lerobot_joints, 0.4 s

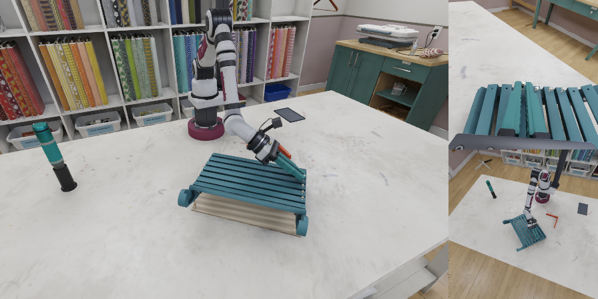R joints 8 46 109 97 53 11, 533 88 114, 62 58 -52, 70 -71 5, 6. Camera 926 -336 564, -75 35 -56, 42 91 0
{"j1.pos": 8.0, "j2.pos": 45.5, "j3.pos": 108.6, "j4.pos": 97.0, "j5.pos": 52.9, "j6.pos": 11.3, "grip.pos": 8}

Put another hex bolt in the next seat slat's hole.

{"j1.pos": 8.0, "j2.pos": 46.0, "j3.pos": 108.5, "j4.pos": 97.3, "j5.pos": 53.0, "j6.pos": 10.8, "grip.pos": 0}
